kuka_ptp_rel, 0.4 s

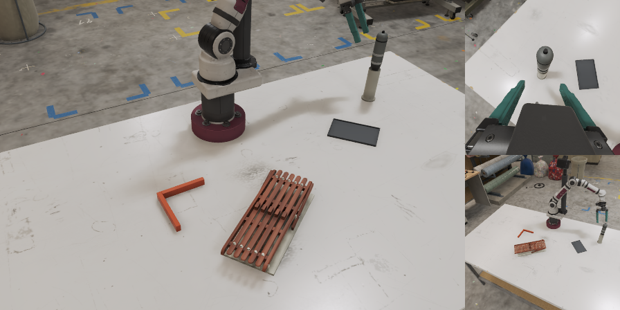R joints -99 31 86 -50 66 65, 24 501 221, 40 26 -88, 54 -84 0, 72. Camera 1057 -483 827, -69 35 -63, 45 89 0

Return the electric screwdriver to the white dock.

END
